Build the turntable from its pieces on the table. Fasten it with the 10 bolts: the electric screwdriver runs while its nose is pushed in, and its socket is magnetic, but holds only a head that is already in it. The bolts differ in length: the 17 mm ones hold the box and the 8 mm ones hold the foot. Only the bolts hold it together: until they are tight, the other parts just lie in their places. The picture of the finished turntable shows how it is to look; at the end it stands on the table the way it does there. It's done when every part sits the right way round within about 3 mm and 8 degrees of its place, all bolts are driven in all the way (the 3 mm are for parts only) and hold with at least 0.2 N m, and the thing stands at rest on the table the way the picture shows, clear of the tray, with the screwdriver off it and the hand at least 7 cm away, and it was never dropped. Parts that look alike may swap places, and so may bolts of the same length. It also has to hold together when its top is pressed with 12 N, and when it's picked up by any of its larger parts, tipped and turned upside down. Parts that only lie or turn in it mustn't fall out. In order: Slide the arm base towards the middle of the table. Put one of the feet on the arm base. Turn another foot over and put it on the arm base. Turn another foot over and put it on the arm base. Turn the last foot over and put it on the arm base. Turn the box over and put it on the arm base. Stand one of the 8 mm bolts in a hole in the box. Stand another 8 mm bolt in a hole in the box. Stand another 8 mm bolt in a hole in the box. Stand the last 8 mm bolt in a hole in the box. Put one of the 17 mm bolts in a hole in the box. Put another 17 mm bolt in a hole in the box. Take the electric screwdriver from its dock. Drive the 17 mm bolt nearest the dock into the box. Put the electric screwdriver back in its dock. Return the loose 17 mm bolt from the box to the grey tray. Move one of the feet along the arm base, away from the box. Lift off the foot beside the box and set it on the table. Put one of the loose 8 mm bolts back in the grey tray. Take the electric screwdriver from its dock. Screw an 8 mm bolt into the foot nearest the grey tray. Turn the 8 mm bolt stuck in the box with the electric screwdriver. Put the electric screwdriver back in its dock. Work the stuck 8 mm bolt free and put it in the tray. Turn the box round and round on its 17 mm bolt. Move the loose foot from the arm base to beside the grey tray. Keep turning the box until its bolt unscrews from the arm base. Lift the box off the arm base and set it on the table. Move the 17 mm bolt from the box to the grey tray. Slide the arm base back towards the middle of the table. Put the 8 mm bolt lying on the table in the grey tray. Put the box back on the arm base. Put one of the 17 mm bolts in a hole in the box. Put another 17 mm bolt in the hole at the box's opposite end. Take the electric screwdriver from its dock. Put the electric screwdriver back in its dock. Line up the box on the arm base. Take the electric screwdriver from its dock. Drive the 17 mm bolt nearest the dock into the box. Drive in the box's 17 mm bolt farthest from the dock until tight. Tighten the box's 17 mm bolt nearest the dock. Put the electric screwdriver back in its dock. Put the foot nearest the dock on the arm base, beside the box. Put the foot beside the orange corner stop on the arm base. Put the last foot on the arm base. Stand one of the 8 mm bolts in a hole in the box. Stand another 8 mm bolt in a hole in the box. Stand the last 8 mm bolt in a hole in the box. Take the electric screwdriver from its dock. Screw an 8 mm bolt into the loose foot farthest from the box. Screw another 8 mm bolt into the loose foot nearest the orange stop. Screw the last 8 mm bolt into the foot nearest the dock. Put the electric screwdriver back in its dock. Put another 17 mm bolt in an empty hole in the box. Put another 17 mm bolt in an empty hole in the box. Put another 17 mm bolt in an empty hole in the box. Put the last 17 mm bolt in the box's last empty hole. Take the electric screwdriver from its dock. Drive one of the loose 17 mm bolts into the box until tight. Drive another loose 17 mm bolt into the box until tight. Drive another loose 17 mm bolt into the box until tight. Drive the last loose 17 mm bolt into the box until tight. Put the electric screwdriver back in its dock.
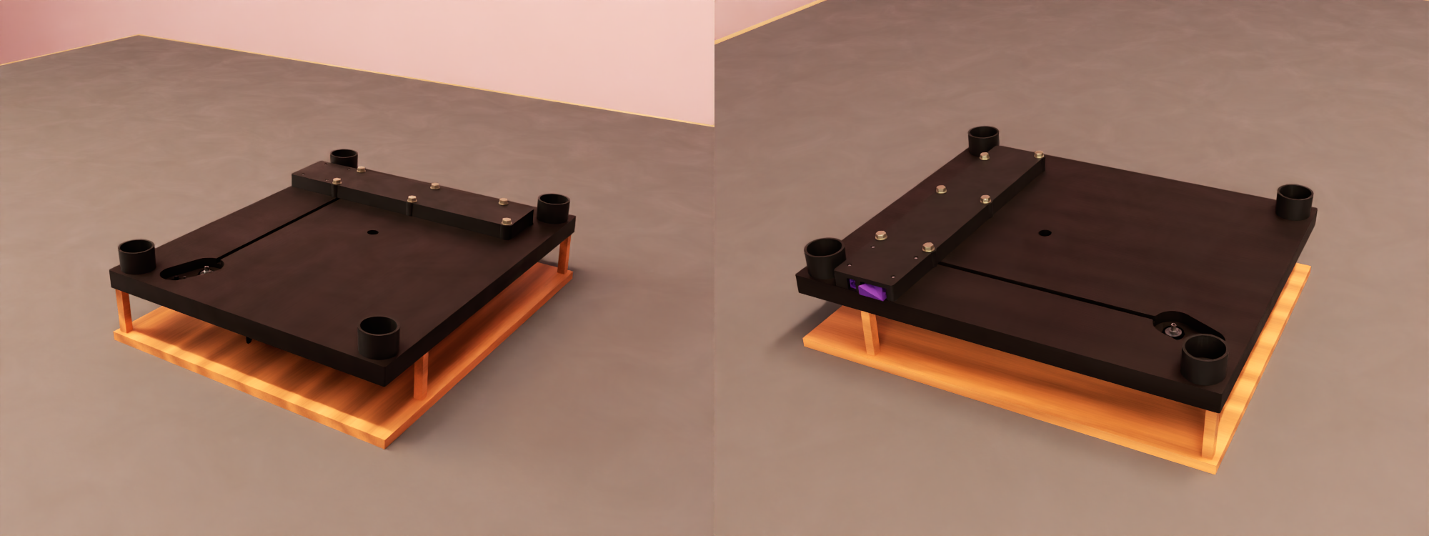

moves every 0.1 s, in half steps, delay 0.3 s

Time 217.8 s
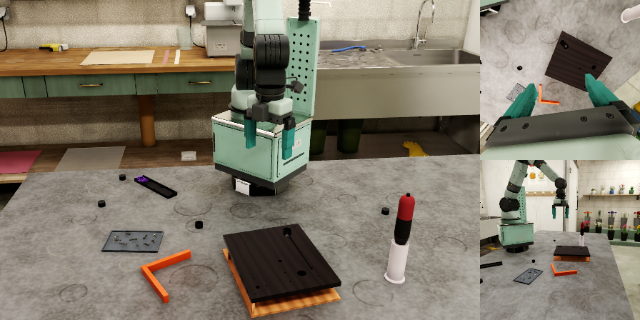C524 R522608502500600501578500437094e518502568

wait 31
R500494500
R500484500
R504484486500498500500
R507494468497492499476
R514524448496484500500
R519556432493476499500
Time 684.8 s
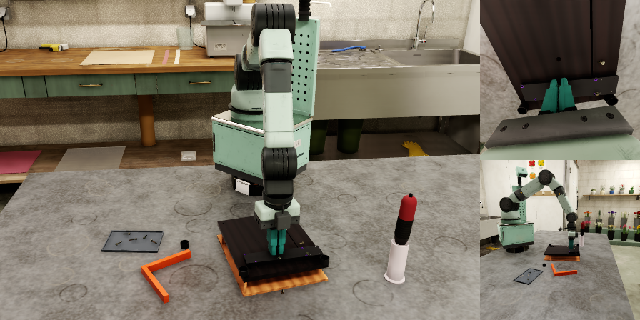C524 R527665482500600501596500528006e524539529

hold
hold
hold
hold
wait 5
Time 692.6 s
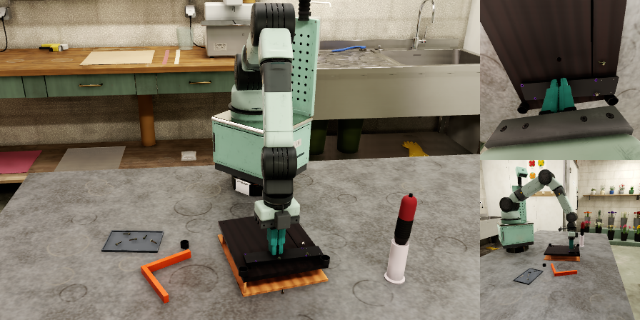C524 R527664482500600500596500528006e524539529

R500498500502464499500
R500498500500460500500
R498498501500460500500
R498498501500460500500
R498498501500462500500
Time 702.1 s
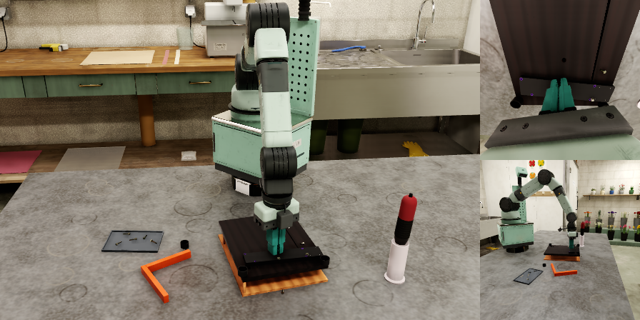C524 R527664482500600501587499550006e520539528

R500500500500498500500
hold
hold
hold
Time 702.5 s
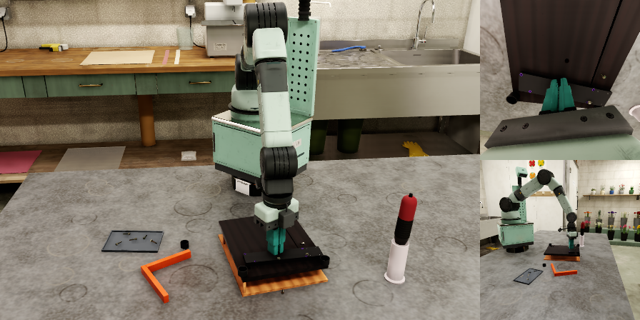C524 R527664482500600501583499556006e520539528

hold
hold
hold
hold
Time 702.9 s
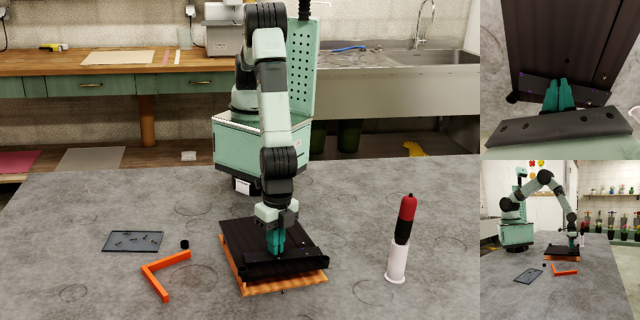C524 R527664482501600500582499557006e520539528

R500500500501490502500
R501500502501478502500
R501500502500472500500
R500500500500470500500
R500500500500470500500
R500500500500472500500
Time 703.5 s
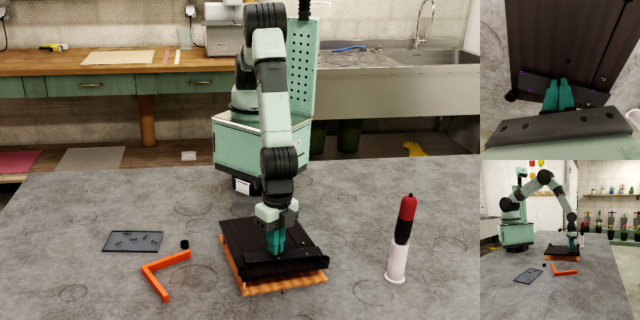C524 R527664482500600501577500564006e519539528

R500500500500482500500
R500500500500492500500
hold
hold
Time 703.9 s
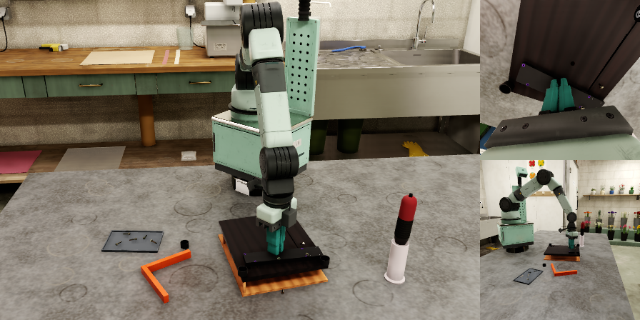C524 R527664482500600501562500578006e517539528

hold
hold
hold
hold
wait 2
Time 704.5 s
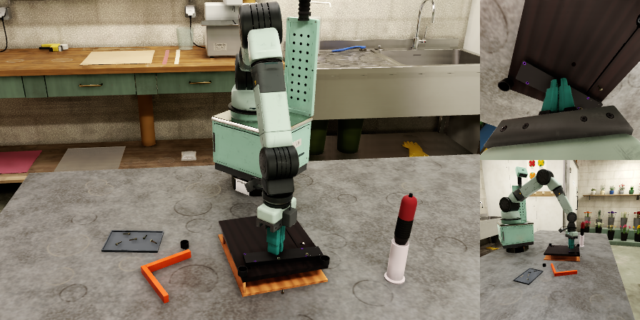C524 R527664482500600500561500579006e517539528

hold
hold
hold
hold
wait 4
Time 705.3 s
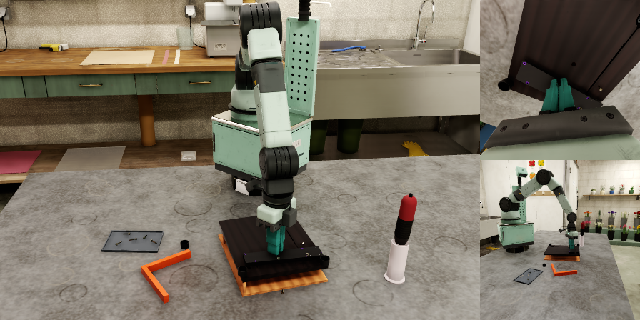C524 R527664482500600500561500579006e517539528

hold
hold
hold
hold
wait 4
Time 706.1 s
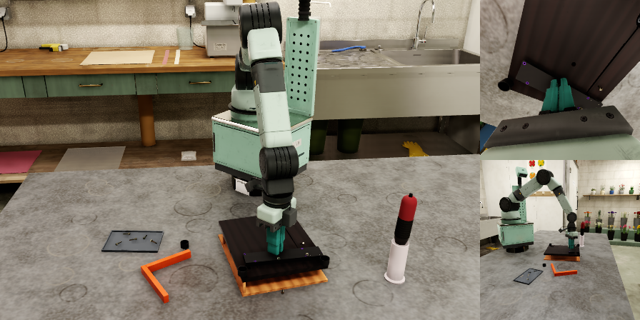C524 R527664482500600500561500579006e517539528

hold
hold
hold
hold
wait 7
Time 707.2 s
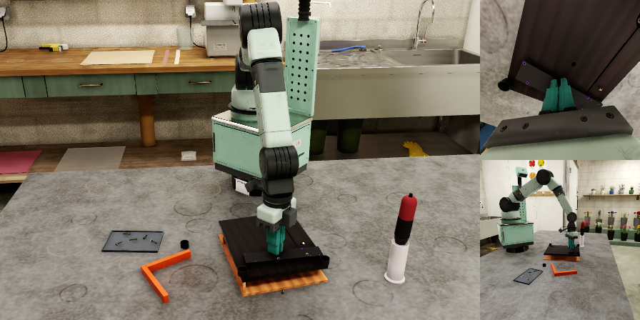C524 R527664482500600500561500579006e517539528

hold
hold
hold
hold
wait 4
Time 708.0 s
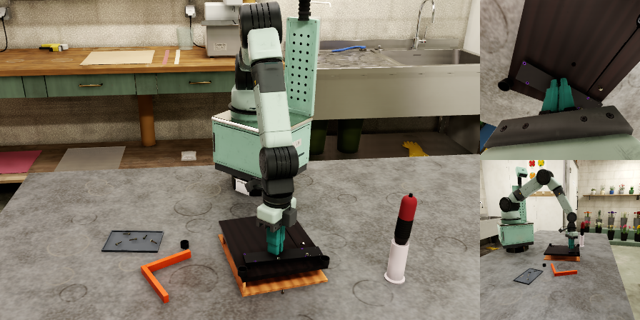C524 R527664482500600500561500579006e517539528

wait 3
R500500500502500499515
R500500500502500499506
R500500500500500500500
hold
R500500500
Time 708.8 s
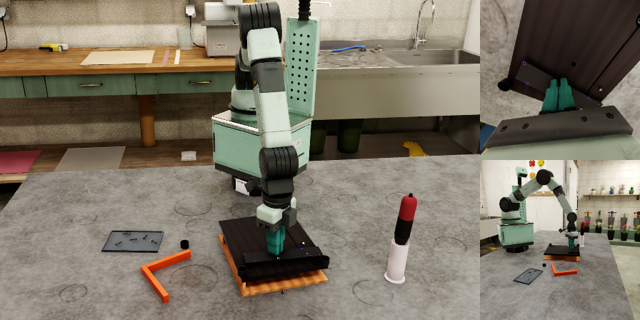C524 R527664482500600501561499579012e516539528

hold
hold
R500498500
R500496500
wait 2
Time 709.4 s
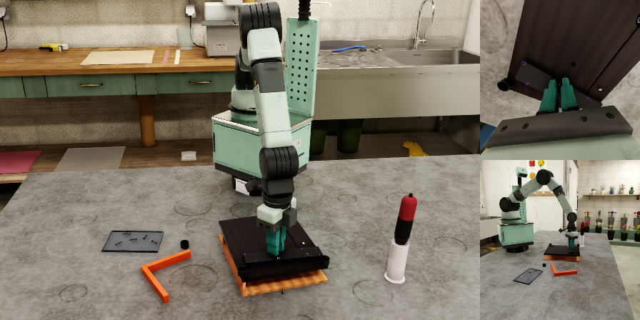C524 R527664482500600501561499579012e517539528

R500500500500500500488
hold
hold
hold
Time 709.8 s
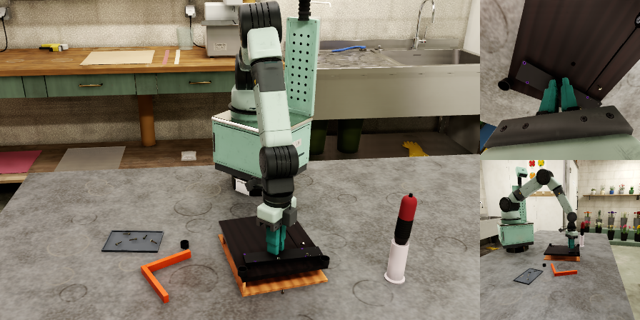C524 R527664482500600501561499579012e517539528

hold
hold
hold
hold
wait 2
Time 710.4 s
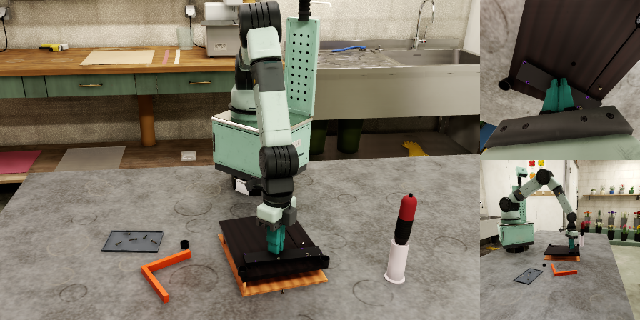C524 R527664482500600500561500579005e516539529

hold
hold
hold
hold
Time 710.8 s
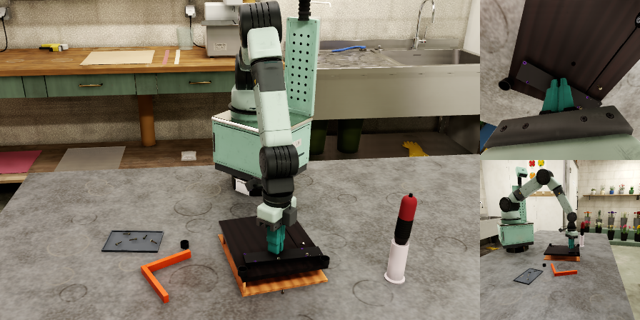C524 R527664482500600501561500579005e517539528

hold
hold
hold
hold
hold
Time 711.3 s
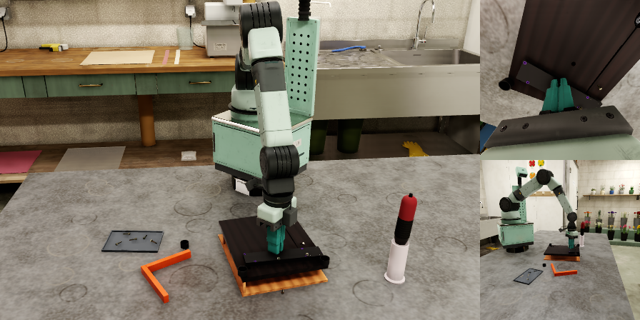C524 R527664482500600501561500579005e517539528

hold
hold
R500502500500506500500
R502502499500516500500
R500502500501524502500
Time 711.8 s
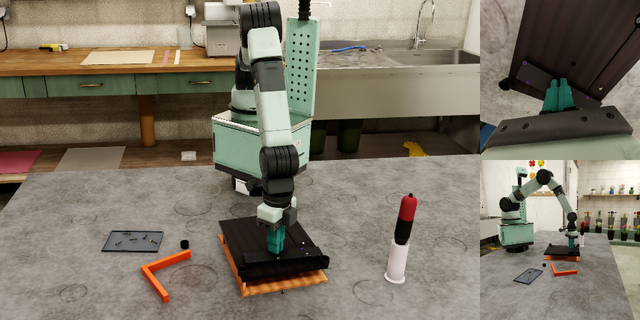C524 R527664482500600501561500579005e517539528

R500502500501528502500
R500502500500530500500
R500502500502530499500
R500502500503522501500
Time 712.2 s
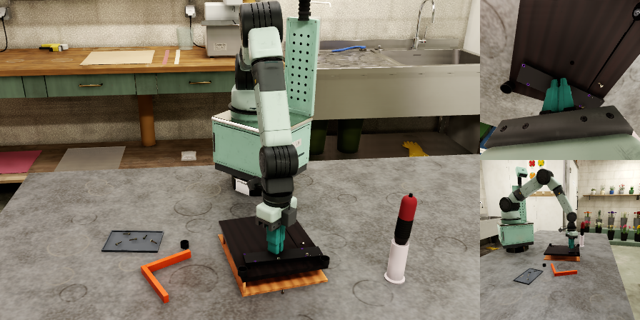C524 R527664482500600500571500571005e518539529

R501502502501512502500
hold
hold
hold
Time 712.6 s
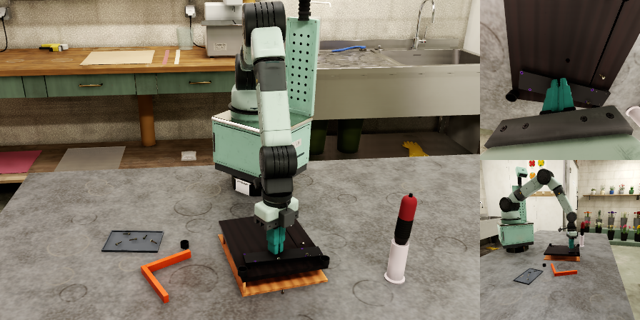C524 R527664482500600500582500557005e520539529

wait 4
R501502502503508501500
R501502502503518501500
R501502502502526499500
R501502502502530499500
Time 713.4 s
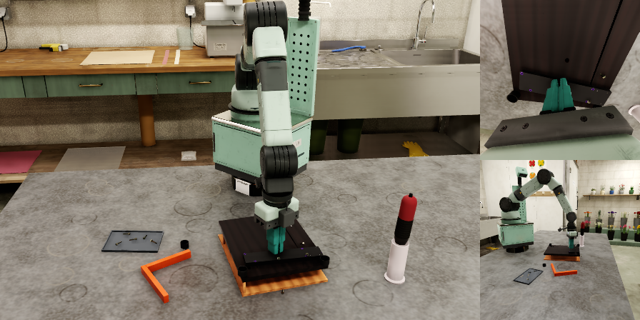C524 R527664482500600500583500556005e520538529

R501502502502532499500
R501502502503530501500
R501502502502524499500
R501502502502512499500
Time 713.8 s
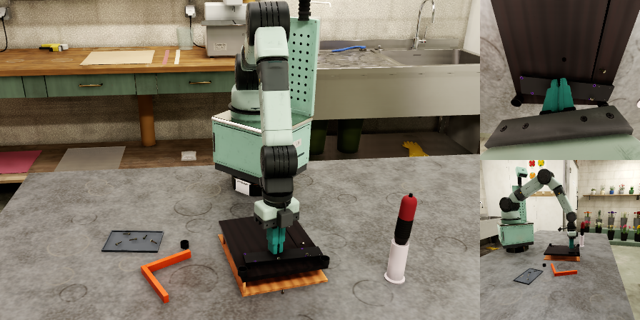C524 R527664482500600500593500538005e522538529

hold
hold
hold
hold
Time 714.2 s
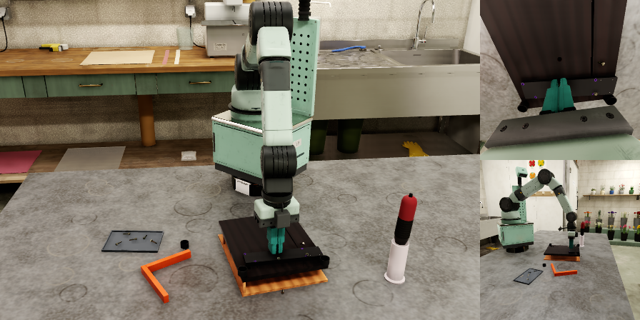C524 R527664482500600500596500528005e523538529

hold
hold
hold
R501502502503508501500
R501502502502520499500
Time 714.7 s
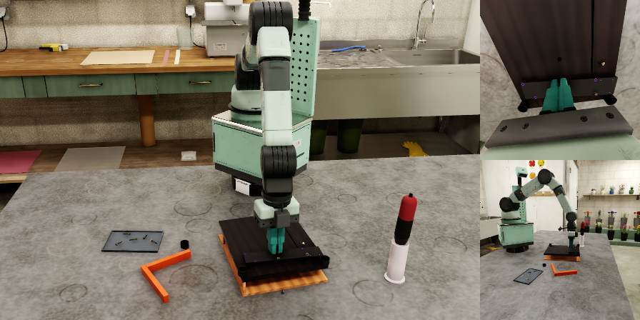C524 R527664482500600500596500528005e523538529

R501502502502528499500
R503502501502530499500
R503502501501530502500
R503502501500530500500
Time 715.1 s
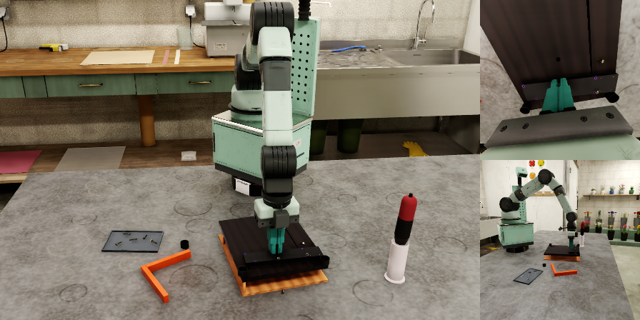C524 R526664482501600500598499517005e524538529

R503502501502522499500
hold
hold
hold
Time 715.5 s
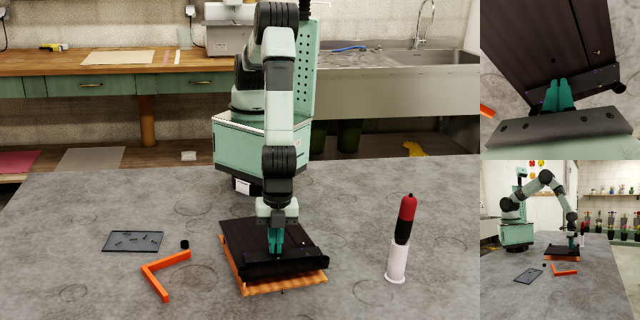C524 R526664482500600500600500498005e526539529

hold
hold
hold
hold
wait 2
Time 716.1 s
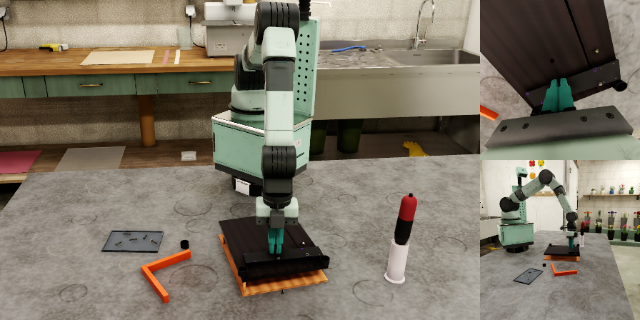C524 R526664482500600500600500497005e526539529

hold
hold
hold
hold
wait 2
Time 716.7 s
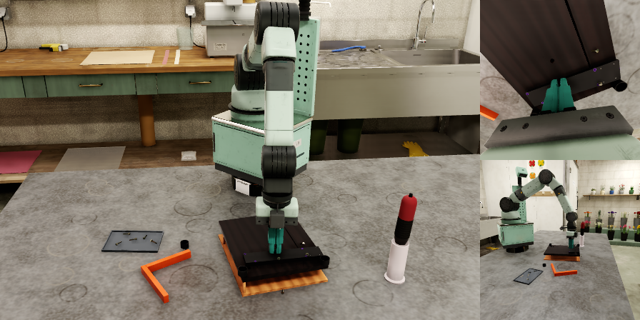C524 R526664482500600500600500497005e526539529

hold
hold
hold
hold
hold
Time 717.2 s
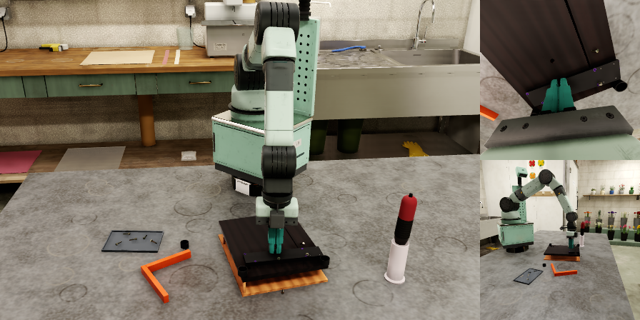C524 R526664482500600501600500497005e526539529

hold
hold
hold
hold
hold
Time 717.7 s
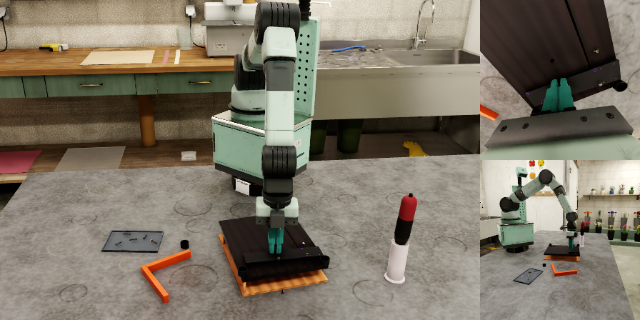C524 R526664482500600501600500497005e526539529

hold
hold
hold
hold
hold
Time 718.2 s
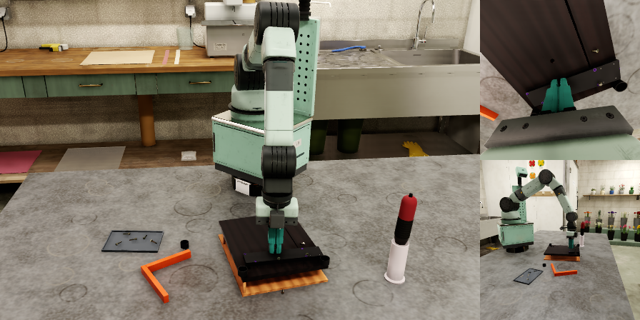C524 R526664482500600501600500497005e526539529

hold
hold
hold
hold
hold
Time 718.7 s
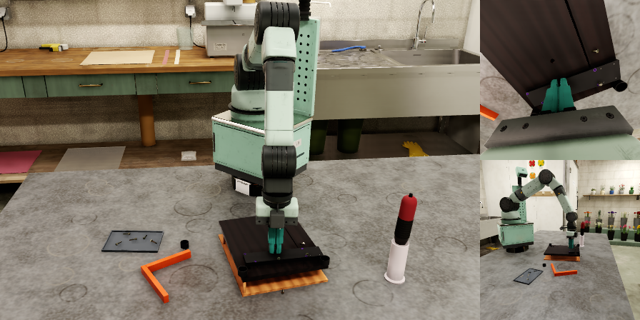C524 R526664482500600501600500497005e526539529

hold
hold
hold
hold
hold
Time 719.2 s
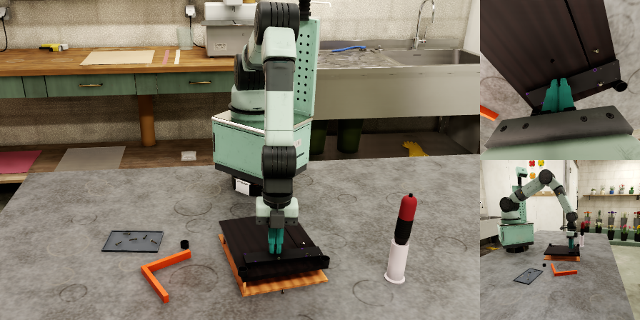C524 R526664482500600501600500497005e526539529

hold
hold
hold
hold
hold
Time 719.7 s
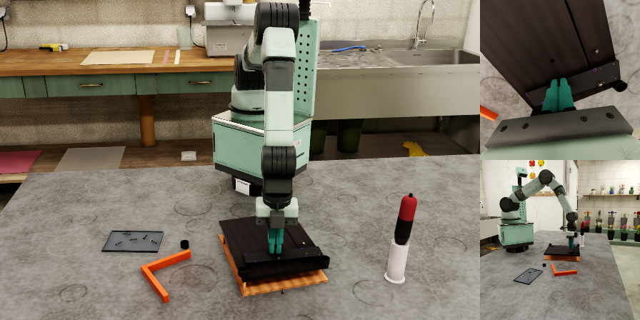C524 R526664482500600501600500497005e526539529

hold
R502502499499500498514
R502502499499500498509
hold
hold
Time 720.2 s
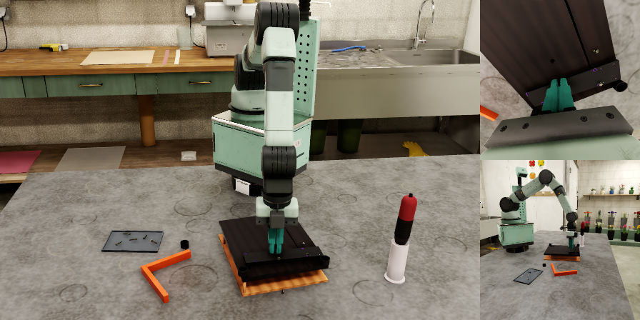C524 R526664482500600501600500497005e526539529

hold
R500498500
hold
R500494500
R500490500
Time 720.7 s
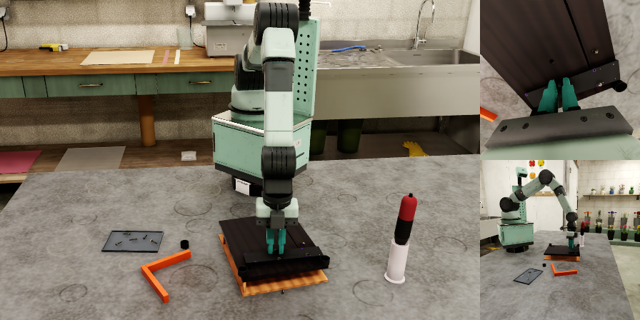C524 R527664482501600501600499497014e526539529

R500484500
R500480500
R500478500
R497476499
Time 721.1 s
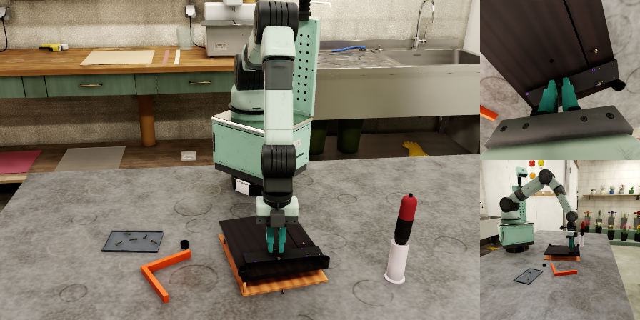C524 R527662482501600501600499497014e526537530

R487472489500506500500e505488509
R474470474500516500526
R454482455500534500500
R432496437501552502500
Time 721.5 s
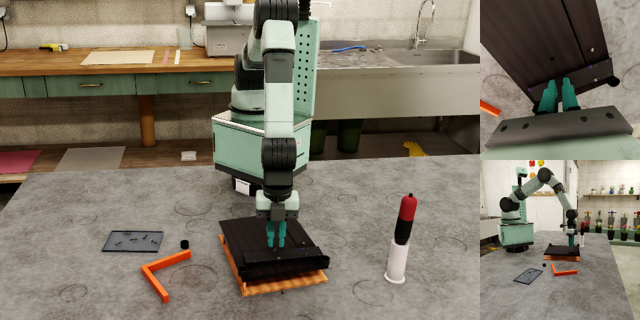C524 R526658482501600501600499497014e526534532

R428510433501556502500
R439516440500548500500
R455526457498534501500
R474532474498518501500
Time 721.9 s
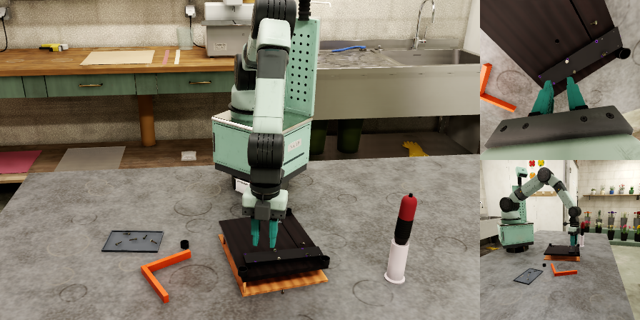C524 R514655470500600501594500465040e523540528

R490524490
R496508497499502498500
R502500499
R500500500500500500500
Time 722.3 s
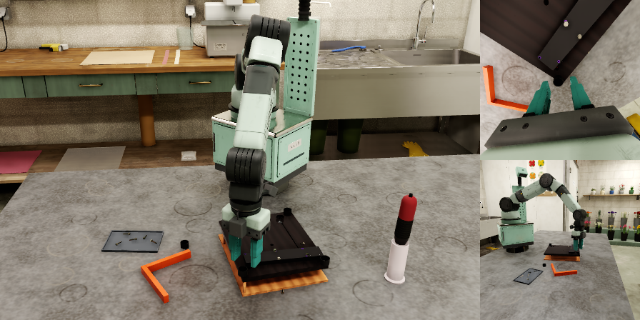C524 R508660463500600501587501450040e520549524

hold
hold
hold
hold
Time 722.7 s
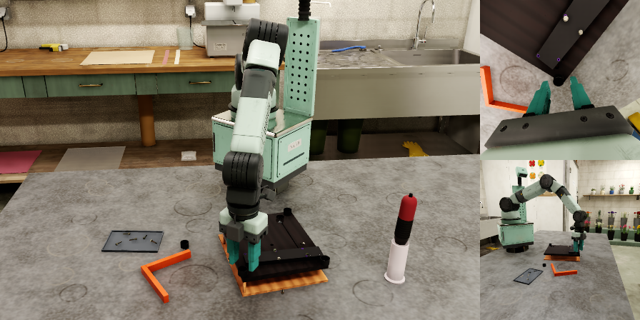C524 R508661463500600501587500450040e520549524

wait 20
R500500500500500500489
R498510501
R497524502
R497528502
R498524501
R500516500
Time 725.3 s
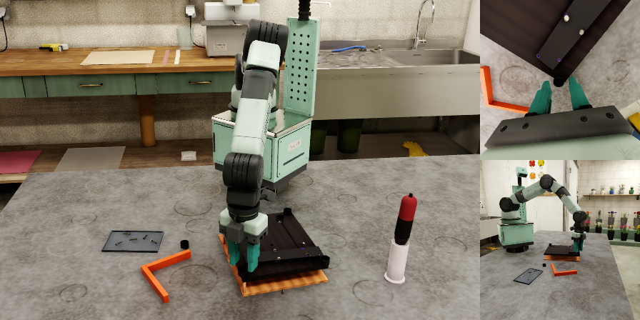C524 R507663464500600501587500450029e520550523

R500510500
hold
hold
R500500500500500500471
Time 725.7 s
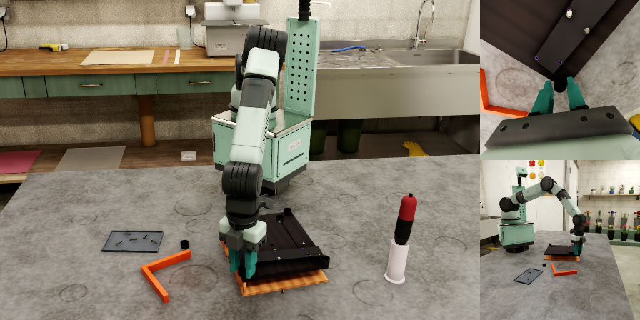C524 R507666464500600501587500450029e519552522

hold
hold
hold
hold
hold
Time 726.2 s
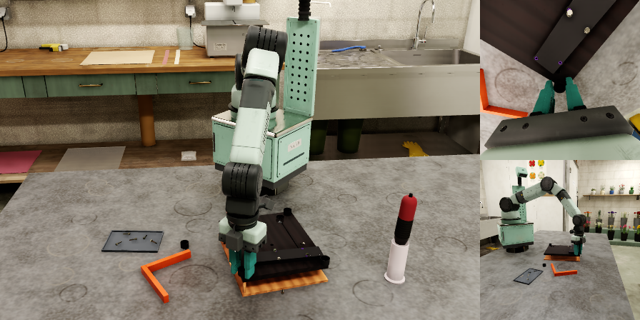C524 R507667464500600501587500450022e519552522

hold
hold
hold
hold
hold
